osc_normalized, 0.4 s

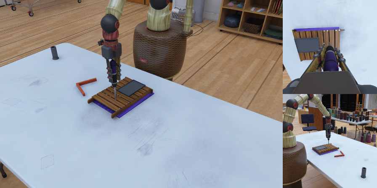R 645 136 180, 2 2 -100, 100 -7 2, 29. Base. Camera 1415 891 828, -65 -49 -58, -60 80 0

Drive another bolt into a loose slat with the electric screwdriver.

[0.002, 0.002, -0.011, 0.000, 0.000, 0.000, 1.00, 0.000, 0.000, 0.000]
